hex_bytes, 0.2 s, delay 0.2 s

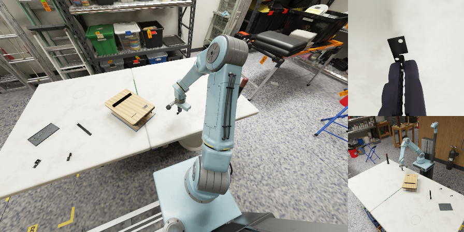R 39 613 542, 0 100 1, -75 -1 66, 4. Base. Camera 676, 0 78 62, 100 0 0

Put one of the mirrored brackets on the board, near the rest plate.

93091E75581C7EAB1EFFF800800800
